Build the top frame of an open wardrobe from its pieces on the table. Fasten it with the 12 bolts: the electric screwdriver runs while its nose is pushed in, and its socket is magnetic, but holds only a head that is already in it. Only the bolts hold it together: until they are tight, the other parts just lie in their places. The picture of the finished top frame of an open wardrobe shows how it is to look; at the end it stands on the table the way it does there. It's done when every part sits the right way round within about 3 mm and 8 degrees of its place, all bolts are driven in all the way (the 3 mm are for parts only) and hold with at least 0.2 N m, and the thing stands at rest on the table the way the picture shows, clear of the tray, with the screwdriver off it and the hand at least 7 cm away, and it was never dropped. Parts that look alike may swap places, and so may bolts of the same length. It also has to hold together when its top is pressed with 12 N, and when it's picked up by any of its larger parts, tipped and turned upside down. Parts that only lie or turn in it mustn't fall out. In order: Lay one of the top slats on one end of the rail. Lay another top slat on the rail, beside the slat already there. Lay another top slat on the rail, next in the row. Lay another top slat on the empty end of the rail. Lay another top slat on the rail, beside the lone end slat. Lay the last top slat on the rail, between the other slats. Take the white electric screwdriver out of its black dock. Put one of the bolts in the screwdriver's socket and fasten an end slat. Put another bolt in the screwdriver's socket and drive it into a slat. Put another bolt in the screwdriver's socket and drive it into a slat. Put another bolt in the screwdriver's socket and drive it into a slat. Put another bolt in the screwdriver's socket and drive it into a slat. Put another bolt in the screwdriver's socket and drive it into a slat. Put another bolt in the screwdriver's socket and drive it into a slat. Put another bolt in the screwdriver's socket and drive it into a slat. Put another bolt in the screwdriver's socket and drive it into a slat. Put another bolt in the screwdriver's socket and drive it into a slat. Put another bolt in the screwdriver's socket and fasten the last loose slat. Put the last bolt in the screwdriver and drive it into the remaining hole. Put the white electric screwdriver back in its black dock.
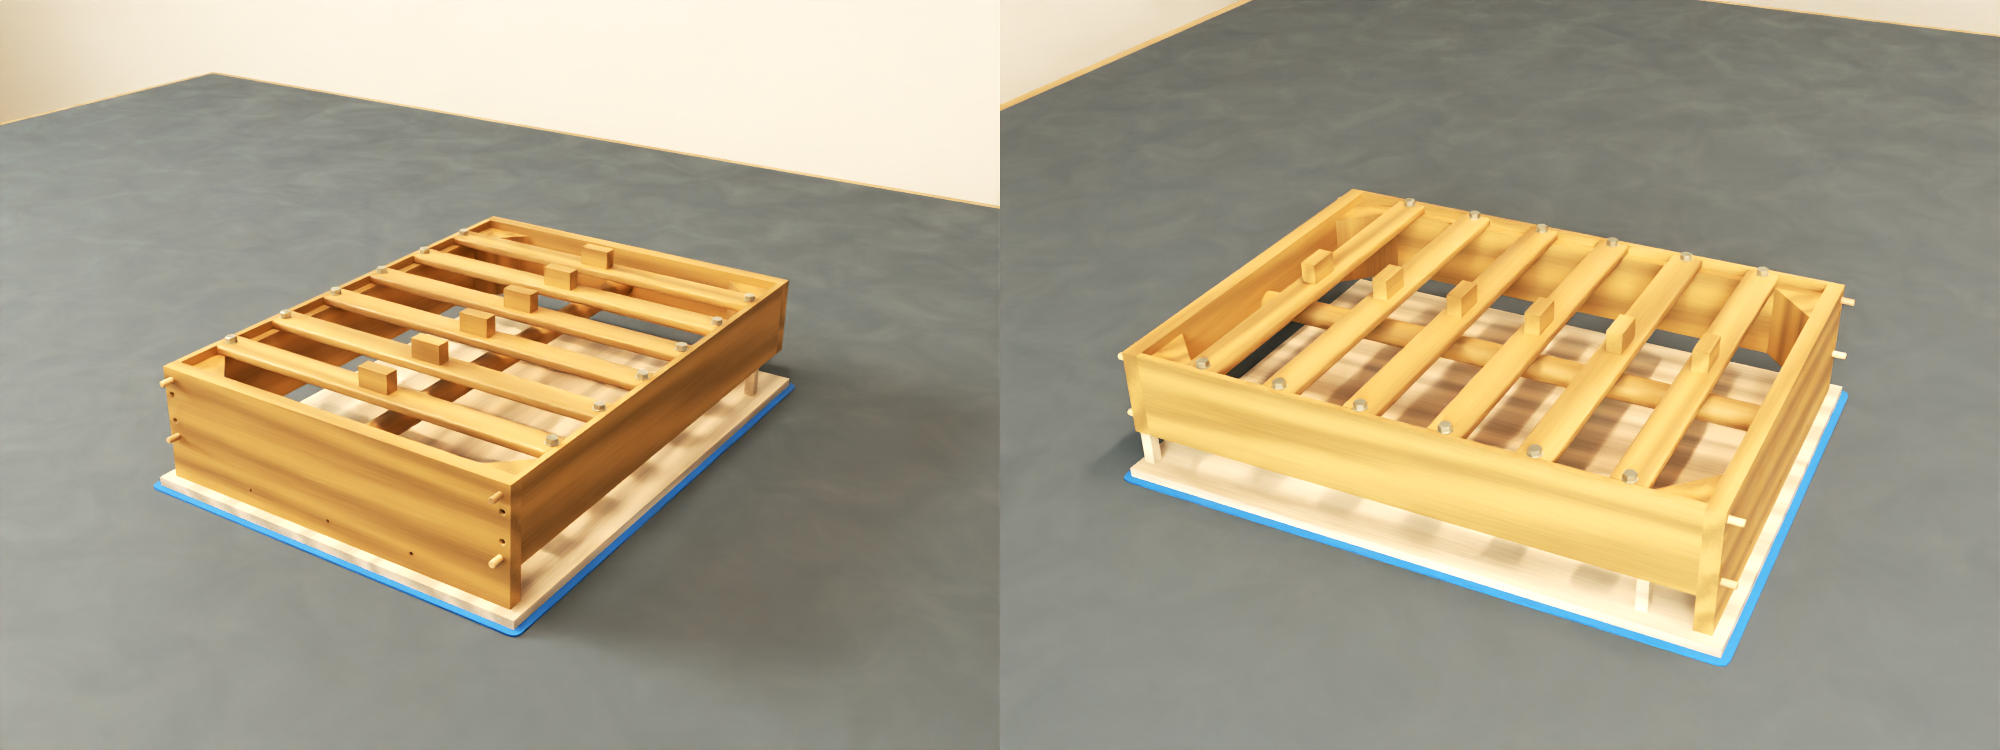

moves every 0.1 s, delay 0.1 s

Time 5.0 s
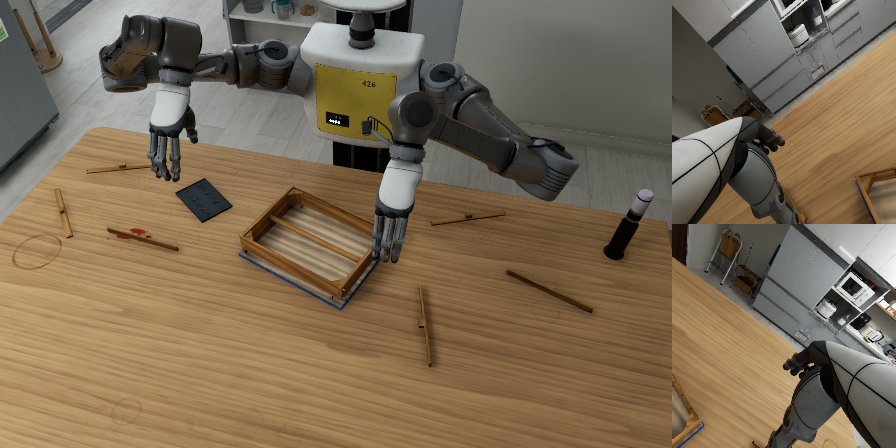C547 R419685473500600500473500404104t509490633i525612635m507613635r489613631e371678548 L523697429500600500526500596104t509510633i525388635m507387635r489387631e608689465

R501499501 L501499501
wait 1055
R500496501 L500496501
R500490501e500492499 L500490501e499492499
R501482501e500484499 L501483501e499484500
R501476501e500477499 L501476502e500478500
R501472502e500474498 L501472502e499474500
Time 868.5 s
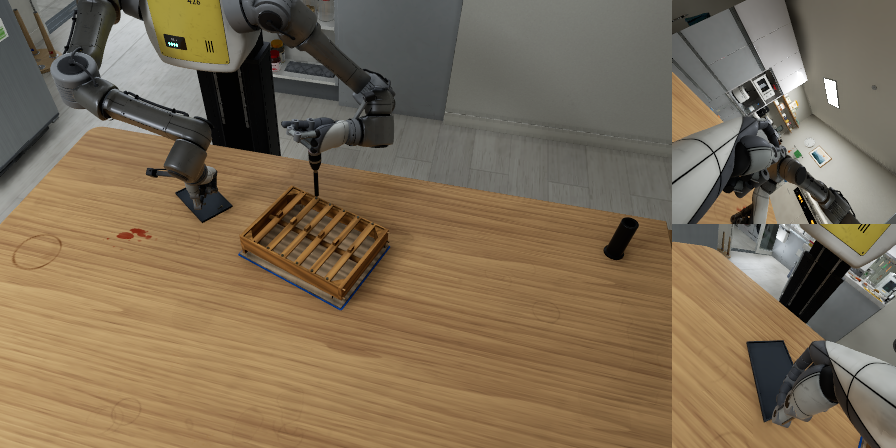C547 R410754507494599488516513598000t519545622i520556623m507548568r489547560e346678536 L471691511406483530529513595000t525417620i525415601m505465563r488468558e528734603

R498491500500527499500t500505498
R498491500500528499500t500505498
R498491501500528499500t500505498
R498491501500528499500t500505498
R498491501500528499500t500505498
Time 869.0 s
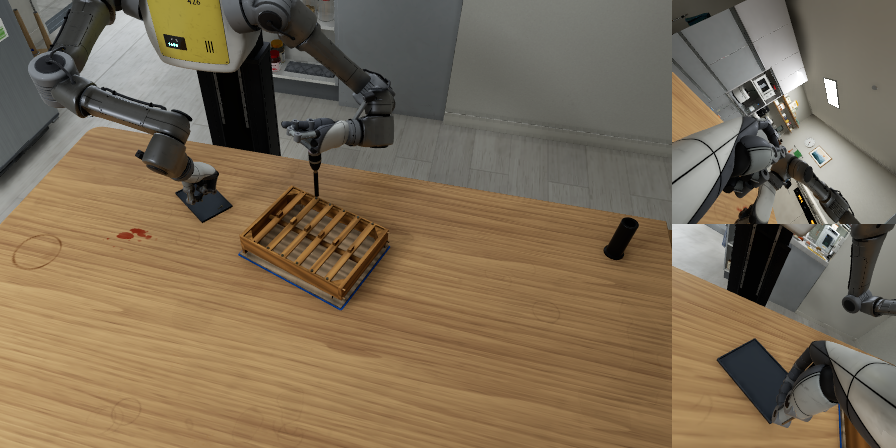C547 R409749507489599493561513578000t519545622i520556623m507548568r489547560e334677536 L471691511406483530529513595000t525417620i525415601m505465563r488468558e528734603

R498491501500527499500t500505498
R498491501500527499500t500505498
R498492501498525499500t500505498e478490503
R498493501495522498500t500505498
R498494502492518498500t500505498
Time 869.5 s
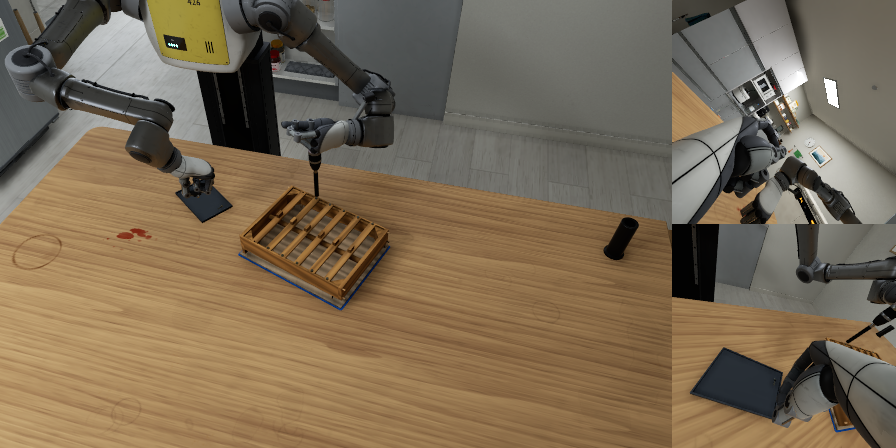C547 R409745507487599497590513541000t519545622i520556623m507548568r489547560e322673538 L471691511406483530529513595000t525417620i525415601m505465563r488468558e528734603

R498494502490516498500t500505498
R498496503491514498500t500505498
R499496503492511497500t500505498
R499497503493510498500t500505498
R499497502493510498500t500505499
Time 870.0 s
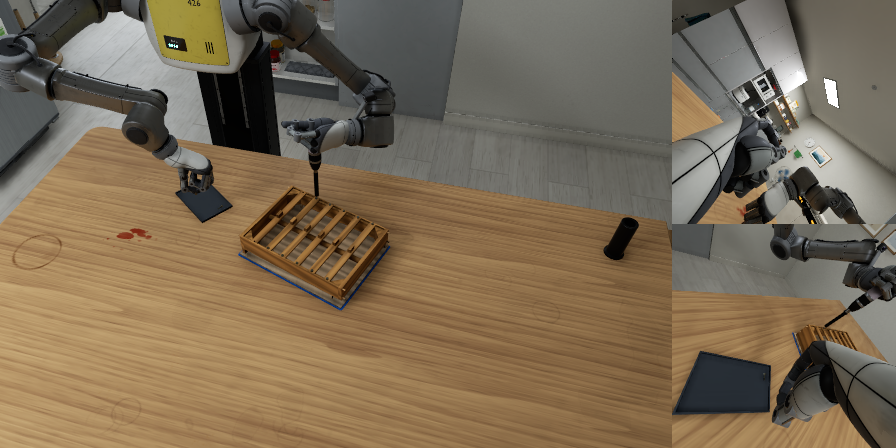C547 R409743507489598486598514515000t519545622i520556623m507548568r489547560e312668540 L471691511406483530529513595000t525417620i525415601m505465563r488468558e528734603

R499497502493509498500t500505499
R499496502492509498500t500505498
R499497503492510499500t499505498
R499497503493511498500t499504498
R499497503491510498500t499504498
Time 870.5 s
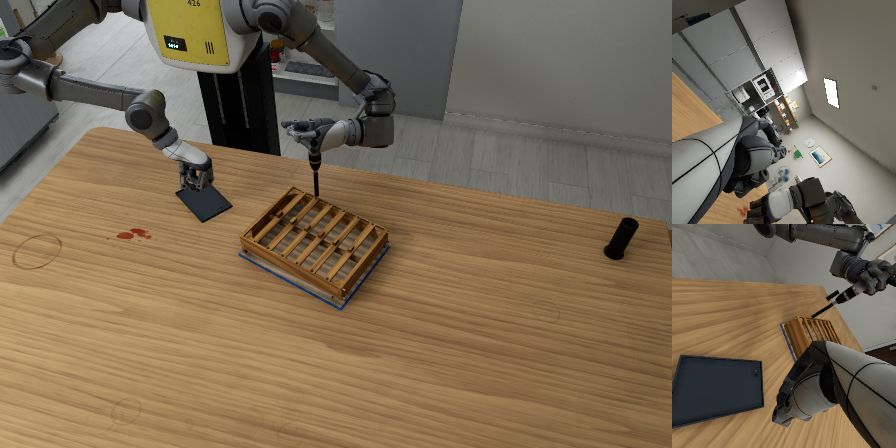C547 R408742507487596476599512496000t519545623i520556623m507548568r489547560e307671542 L471691511406483530529513595000t525417620i525415601m505465563r488468558e528734603

R499496503488507499500t499504498
R499496504485505500500t499505498
R498495504482503501500t499505498
R498495505478502501500t499505498
R498495504474501501500t499505498
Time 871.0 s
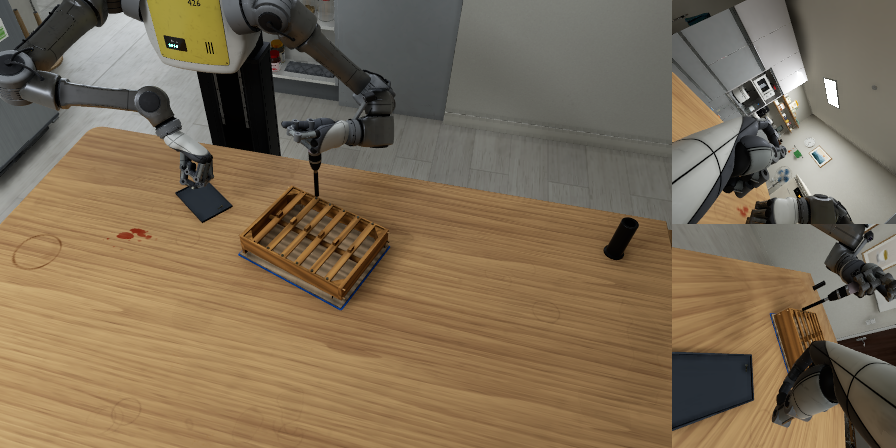C547 R408739507485588454598508483000t519545622i520556623m507548568r489547560e304681544 L471691511406483530529513595000t525417620i525415601m505465563r488468558e528734603

R498495504472500502500t499505498e502531508
R499495505472500503500t499505498
R499495505471500503500t499505498
R499495504471500502500t499505498
R498495503471500502500t499504498e506525508
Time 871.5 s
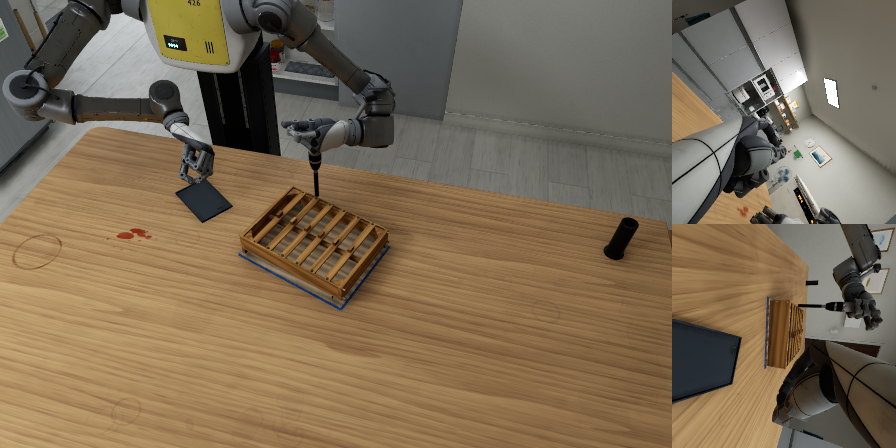C547 R407735508483556419598501480000t519545622i520556623m507548568r489547560e305696549 L471691511406483530529513595000t525417620i525415601m505465563r488468558e528734603

R498494502472500503500t499504498
R499491502477500503500t499504499
R499485502485500502500t499504499
R499481501492500501500t499504499
R499479500t499504498e502489494
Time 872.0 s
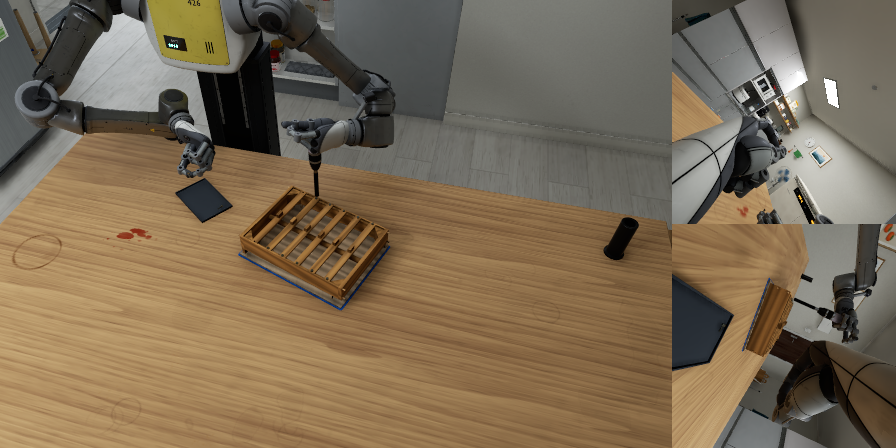C547 R407728508482522404598496480000t519545622i520556623m507548568r489547560e307705552 L471691511406483530529513595000t525417620i525415601m505465563r488468558e528734603

R499484501t499504498i501494496 L498494501
Rt499504498 L497486501
R500497501t499504499 L488481499500504501500
Rt499504499 L473482497500510504500
Rt499504499 L459485494501516506500
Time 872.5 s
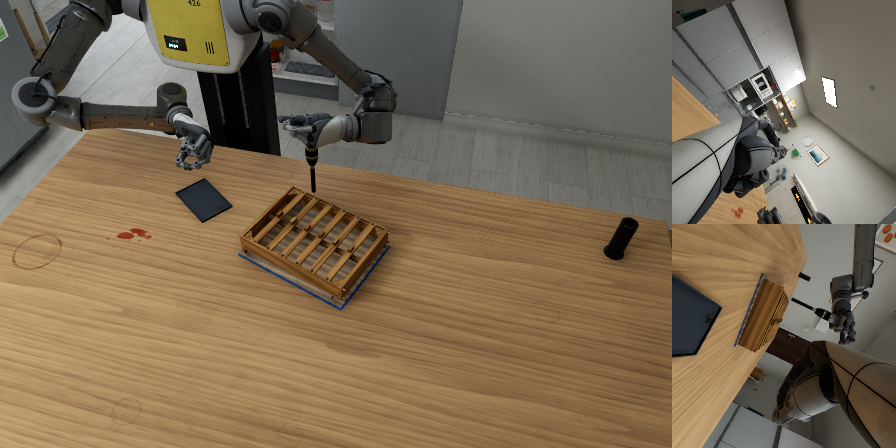C547 R407723508482521404598496480000t519545622i520556623m507548568r489547560e307702550 L468686511408481534532513594000t525417620i525415601m505465563r488468558e529733600

Rt499504499 L451486493501518506500e485503452
Rt499504499 L447484496501520505500
R499499502t499504499 L447481500500520504500
Rt499504499 L448479504499520502500
Rt499504499 L448479506499520500500
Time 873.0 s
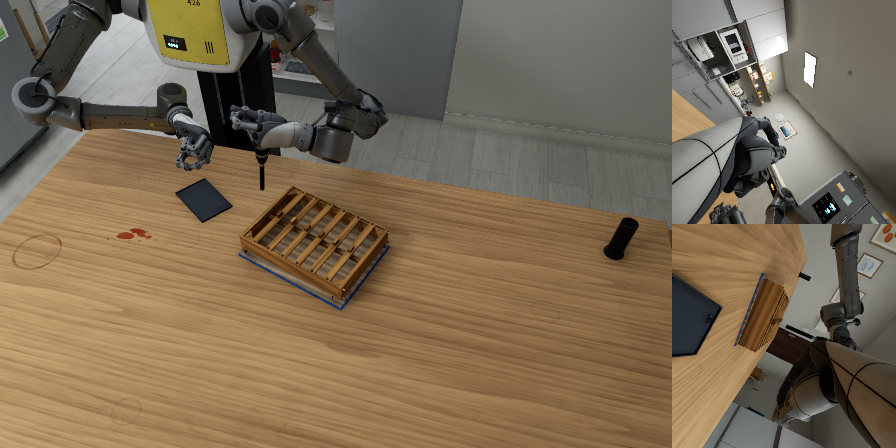C547 R407723508481521404598496480000t519545622i520556623m507548568r489547560e307702550 L443678509427472562560516578000t525417620i525415601m505465563r488468558e521735576

Rt499504499 L448478509499520499500
Rt499504499 L449477513498520498500
Rt499504499 L450476516497519497500
Rt499504499 L451476519496519496500
Rt499504499 L454477521495518495500
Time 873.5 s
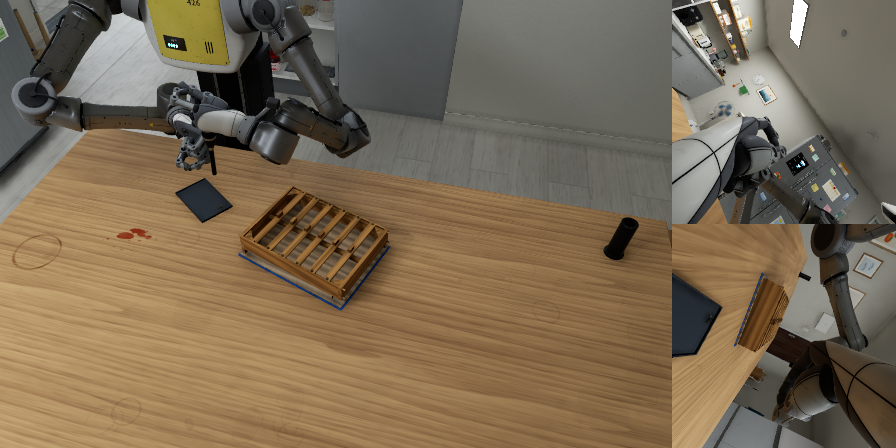C547 R407723508481521404598496480000t519546622i520556623m507548568r489547560e307702550 L418667516454475585585517551000t525417620i525415601m505465563r488468558e507731551

Rt499503499 L459479521495518494500
Rt499503499 L469488518496513495500e477483470
Rt499503499 L480500512497507497500
Rt499504499 L491506507
Rt499504499 L497504504499500499500
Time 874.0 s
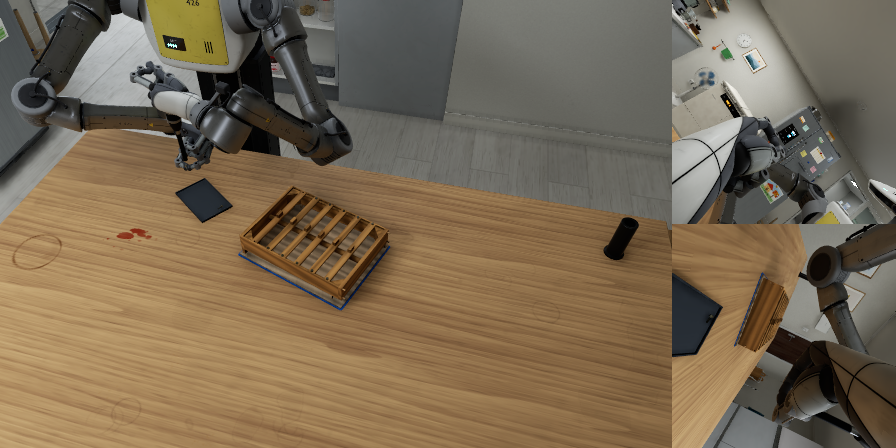C547 R407723508482521404598496480000t519546622i520556623m507548568r489547560e307702550 L403662524474482595595513529000t525417620i525415601m505465563r488468558e495724534

Rt499503499
Rt499503499
Rt499503499 L499498501499500500500
Rt499504499
Rt499504499
Rt499503499
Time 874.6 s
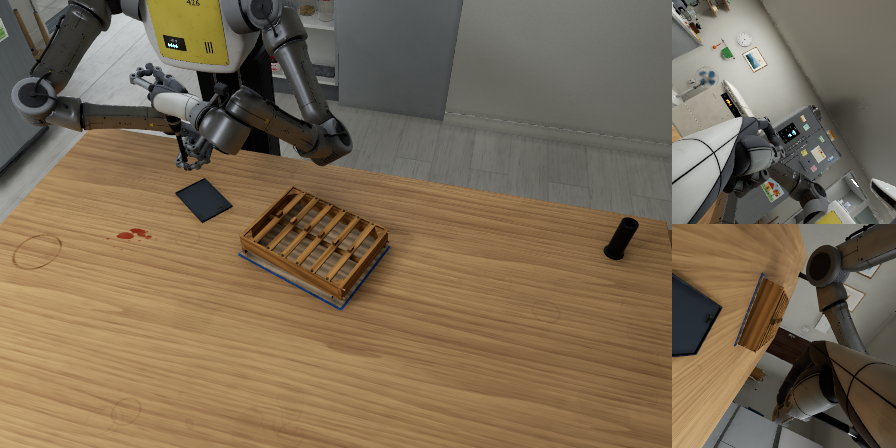C547 R407723508482521404598496480000t519546622i520556623m507548568r489547560e307702550 L403663524474483595595513529000t525417620i525415601m505465563r488468558e494725534

Rt499503499 L499499502
Rt499503499
Rt499504499 L499499502499500500500
Rt499504499
Rt499503499
Rt499503499
Rt499503499
Rt499504499
Rt499504499
Rt499503499
Rt499503499
Rt499503499
Rt499504499
Rt499504499
Rt499503499
Rt499503499
Rt499503499
Rt499504499
Rt499504499
Rt499503499
Rt499503499
Rt499503499
Rt499504499
Rt499504499
Rt499503499
R499499501500499500500t499503499
R498497502501493502500t499503499
R497495502501485503500t499504499
R496494502502481504500t499504499
R496493501502482504500t499503499e471466504
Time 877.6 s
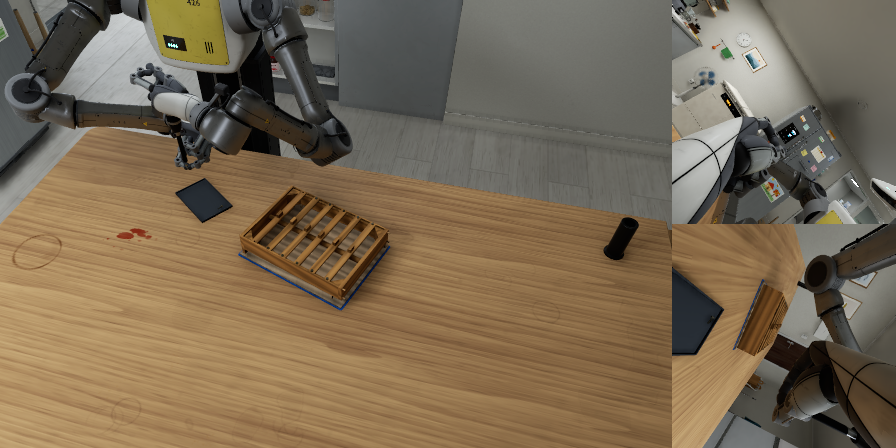C547 R407723508491522403600499490000t519546622i520556623m507548568r489547560e302697550 L403663524474483595595513529000t525417620i525415601m505465563r488468558e494725535

R497494501502488503500t499503499
R499495501t499503499
R500496501t499503499
Rt499503499
R500497501t499503499
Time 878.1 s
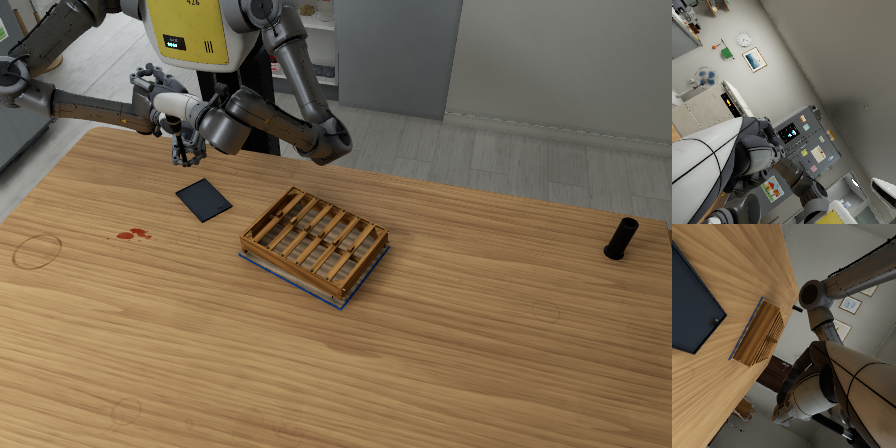C547 R407721508506524403600503507000t519546622i520556623m507548568r489547560e295688551 L403663524474483595595513529000t525417620i525415601m505465563r488468558e494725535

R500497501t499503499
R500496501t499503499
Rt499503499
R499497501t499504499
Rt499504499
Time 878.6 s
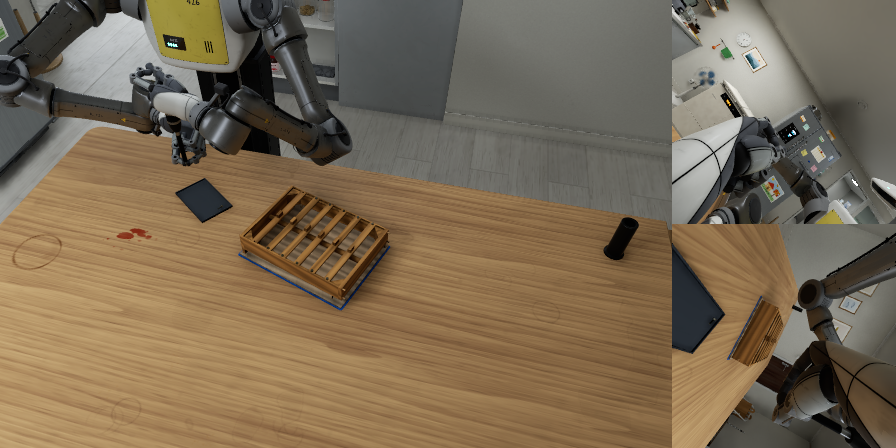C547 R407720508506524403600503507000t519546622i520556623m507548568r489547560e295687551 L403663524474483595595513529000t525417620i525415601m505465563r488468558e494724535

R500499501t499504498
R500501502t499504498
R499503502t499504498
R499504502t499504499
R499505502t499504499
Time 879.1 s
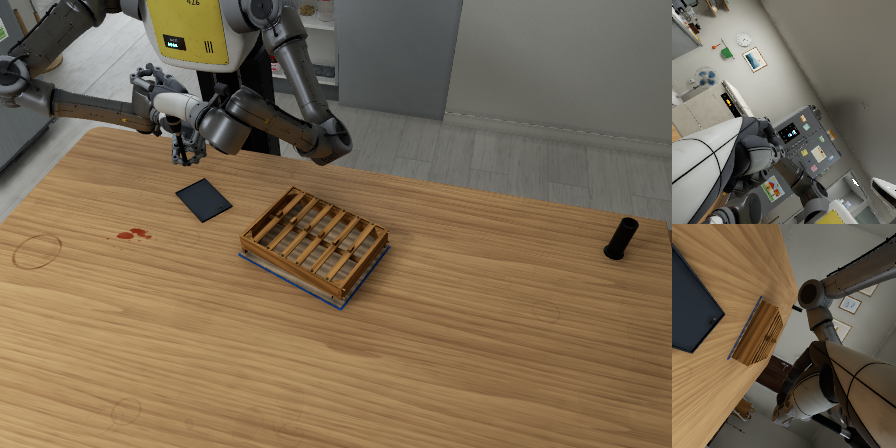C547 R407720508506524403600503507000t519545622i520556623m507548568r489547560e295687551 L403663524474483595595513529000t525417620i525415601m505465563r488468558e494725535

R499505502t499504499
R499507501t499504499
R500508501t501506498i501496499
R500506501t501506498
hold
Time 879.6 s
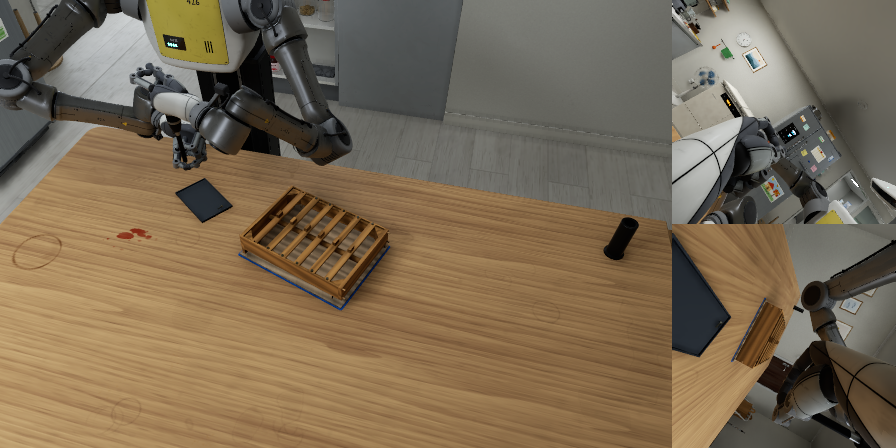C547 R407724508506524403600503507000t519546622i520555622m507548568r489547560e295691552 L403663524474483595595513529000t525417620i525415601m505465563r488468558e494725535

hold
Rm500500501r500499501
Rm500500502r500499502
Rr500499502
Rt500505498m500499502
Rr500500501
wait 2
